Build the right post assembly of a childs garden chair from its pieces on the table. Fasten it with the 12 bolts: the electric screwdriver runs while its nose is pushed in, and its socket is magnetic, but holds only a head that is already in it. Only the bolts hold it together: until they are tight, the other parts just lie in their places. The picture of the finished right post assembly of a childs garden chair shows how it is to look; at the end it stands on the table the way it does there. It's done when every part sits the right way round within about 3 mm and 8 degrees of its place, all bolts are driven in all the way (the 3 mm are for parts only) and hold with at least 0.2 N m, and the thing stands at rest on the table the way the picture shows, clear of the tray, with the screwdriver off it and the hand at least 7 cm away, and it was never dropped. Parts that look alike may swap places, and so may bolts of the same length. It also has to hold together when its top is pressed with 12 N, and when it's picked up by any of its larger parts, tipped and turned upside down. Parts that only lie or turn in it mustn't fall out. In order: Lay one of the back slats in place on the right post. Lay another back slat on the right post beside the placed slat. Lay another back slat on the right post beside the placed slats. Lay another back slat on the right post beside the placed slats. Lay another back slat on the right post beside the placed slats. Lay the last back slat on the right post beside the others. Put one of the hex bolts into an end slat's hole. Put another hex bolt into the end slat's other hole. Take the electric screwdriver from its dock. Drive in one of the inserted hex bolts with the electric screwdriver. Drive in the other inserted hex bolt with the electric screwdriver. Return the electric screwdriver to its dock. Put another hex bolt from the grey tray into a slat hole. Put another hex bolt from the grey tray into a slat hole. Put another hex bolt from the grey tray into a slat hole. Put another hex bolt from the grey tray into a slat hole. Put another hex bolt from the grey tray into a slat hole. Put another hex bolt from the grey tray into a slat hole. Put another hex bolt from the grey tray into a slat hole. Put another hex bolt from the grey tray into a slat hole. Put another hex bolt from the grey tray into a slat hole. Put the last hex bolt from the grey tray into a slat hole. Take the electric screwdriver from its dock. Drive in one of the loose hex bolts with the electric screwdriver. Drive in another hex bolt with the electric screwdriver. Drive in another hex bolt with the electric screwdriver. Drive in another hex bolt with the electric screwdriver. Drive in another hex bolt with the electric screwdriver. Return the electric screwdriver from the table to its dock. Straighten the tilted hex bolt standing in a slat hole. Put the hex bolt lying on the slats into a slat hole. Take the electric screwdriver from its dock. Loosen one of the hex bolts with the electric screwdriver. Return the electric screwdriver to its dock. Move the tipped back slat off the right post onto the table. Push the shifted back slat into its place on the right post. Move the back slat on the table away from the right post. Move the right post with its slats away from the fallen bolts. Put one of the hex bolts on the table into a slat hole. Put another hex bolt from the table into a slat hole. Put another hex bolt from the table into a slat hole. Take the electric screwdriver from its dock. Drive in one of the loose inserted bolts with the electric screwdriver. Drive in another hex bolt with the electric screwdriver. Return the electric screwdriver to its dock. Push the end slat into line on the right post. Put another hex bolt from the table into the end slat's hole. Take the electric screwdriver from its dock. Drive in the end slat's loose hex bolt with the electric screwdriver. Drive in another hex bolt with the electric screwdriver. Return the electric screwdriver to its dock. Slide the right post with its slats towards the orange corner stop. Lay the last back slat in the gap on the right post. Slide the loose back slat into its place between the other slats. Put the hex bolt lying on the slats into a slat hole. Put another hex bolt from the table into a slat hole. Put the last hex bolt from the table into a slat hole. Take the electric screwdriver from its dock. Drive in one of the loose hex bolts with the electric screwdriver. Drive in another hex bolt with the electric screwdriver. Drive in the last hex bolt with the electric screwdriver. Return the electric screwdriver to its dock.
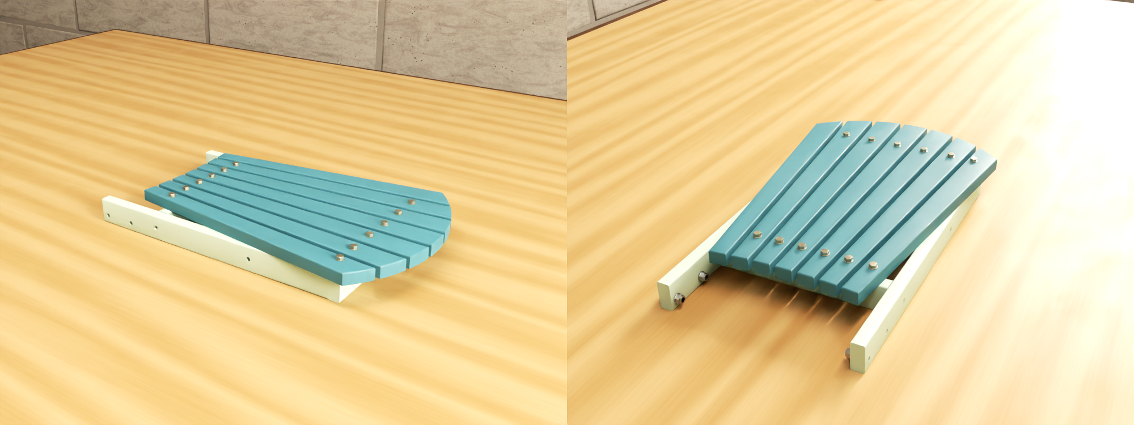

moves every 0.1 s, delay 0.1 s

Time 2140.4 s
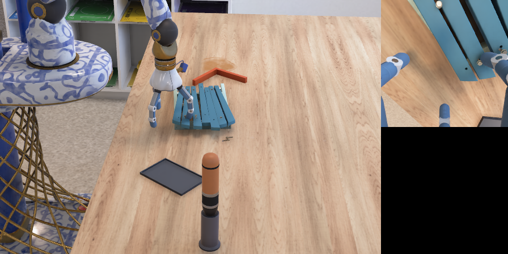C529 R483715658500600500545500411110t500437647i555532647m446531647e448583682

hold
hold
Ri493496501
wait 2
R498499501i492496501
hold
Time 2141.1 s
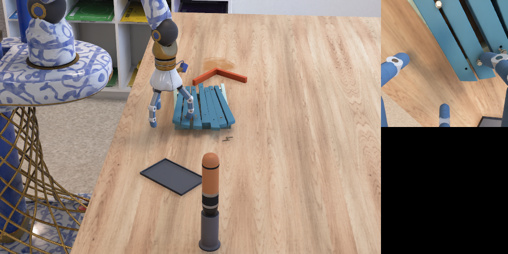C529 R483715658500600500545500411110t500437647i555532646m446531647e448583682

R498500500
R498501500
hold
hold
hold
Ri492496501
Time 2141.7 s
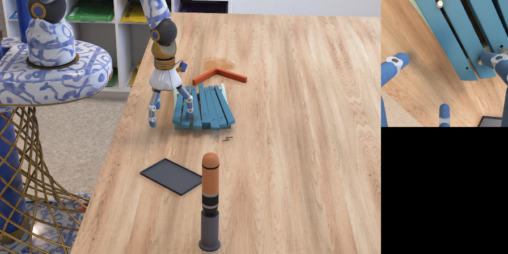C529 R483715658501600500545500411110t500437647i555532646m446531647e448583682

hold
hold
hold
Ri491495501
hold
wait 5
